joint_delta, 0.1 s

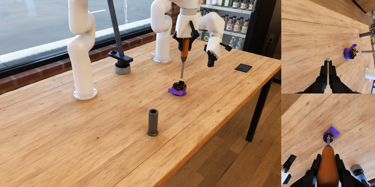R joints 34 7 11 101 -2 72 81, 426 31 271, 1 -1 -100, -57 -82 0, 34. L joints -14 -2 1 149 69 49 -73, 452 291 108, 29 -65 -70, -20 -76 62, 3. Camera 1011 -902 645, -59 62 -51, 73 69 0

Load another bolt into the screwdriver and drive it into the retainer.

R510520510450495530494466 L516488510520539521328497
